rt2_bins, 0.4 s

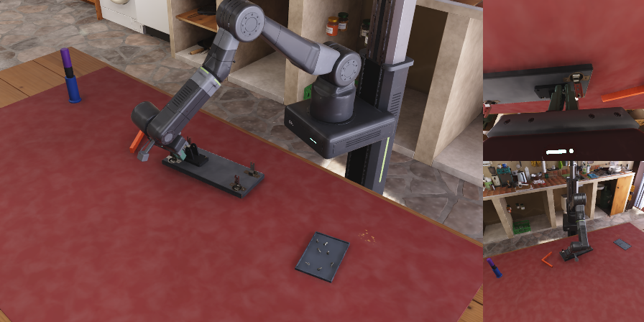R 595 -68 45, -47 -22 -86, 43 -90 0, 6. Base. Camera 1079 1170 971, -40 -70 -59, -87 50 0

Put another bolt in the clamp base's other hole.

0 128 128 122 126 131 128 254 128 128 128
